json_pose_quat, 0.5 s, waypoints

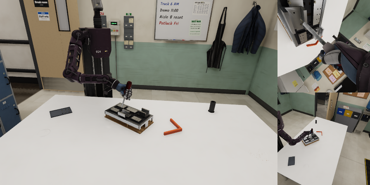R 593 30 209, 97 11 -24, -20 90 -40, 0, tips 31 55 86, 17 29 61, 5 28 61, -7 24 58, -18 23 57. Base. Camera 1461 -366 671, -81 43 -41, 46 89 2
{"arm": {"position": [0.593, 0.030, 0.209], "rotation": [0.610, -0.206, 0.759, -0.096], "gripper": 0.000, "thumb": [0.031, 0.055, 0.086], "index": [0.017, 0.029, 0.061], "middle": [0.005, 0.028, 0.061], "ring": [-0.007, 0.024, 0.058], "little": [-0.018, 0.023, 0.057]}, "base": [0.000, 0.000, 0.000]}

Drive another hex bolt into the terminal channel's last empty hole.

{"arm": {"position": [0.597, 0.032, 0.185], "rotation": [0.612, -0.199, 0.759, -0.095], "thumb": [0.029, 0.058, 0.084], "index": [0.018, 0.038, 0.044], "middle": [0.005, 0.037, 0.047], "ring": [-0.009, 0.036, 0.047], "little": [-0.019, 0.034, 0.037]}}
